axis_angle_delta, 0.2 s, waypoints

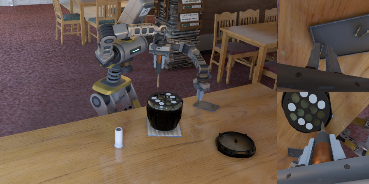R 374 -147 351, 0 0 -100, -93 -37 0, 31. L 491 203 44, -1 0 -100, 91 -42 -1, 14. Base. Camera 1213 -1585 991, -50 75 -44, 82 57 2

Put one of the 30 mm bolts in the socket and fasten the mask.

right position: 0.0 -0.1 -0.6; gripper: 0.0
left position: 0.0 0.0 0.0
base: 0.0 0.0 0.0
